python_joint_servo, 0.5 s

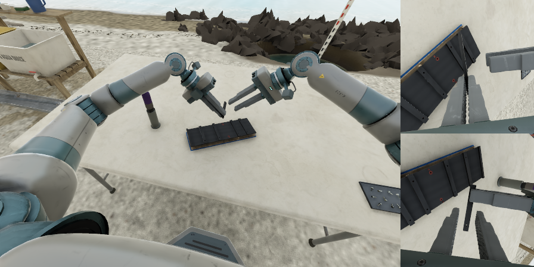R joints 75 32 -68 93 -78 66 -126, 645 3 918, -2 70 -72, -1 72 70, 30. L joints 64 37 -58 102 97 -71 -123, 613 48 891, 0 -70 -71, 3 -71 70, 5. Torso joints 608. Base. Head 14 50. Camera 131 19 1328, 62 16 -77, 24 -97 0
right.servo_j([1.303, 0.552, -1.195, 1.626, -1.361, 1.159, -2.193])
right.gripper.move(0.030)
left.servo_j([1.123, 0.653, -1.020, 1.772, 1.689, -1.231, -2.143])
left.gripper.move(0.005)
torso.move(0.608)
base.move(0.000, 0.000, 0.000)
head.move(0.245, 0.873)

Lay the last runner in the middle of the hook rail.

right.servo_j([1.291, 0.540, -1.197, 1.621, -1.370, 1.141, -2.194])
left.servo_j([1.129, 0.645, -1.033, 1.765, 1.690, -1.211, -2.161])
left.gripper.move(0.000)
head.move(0.242, 0.874)
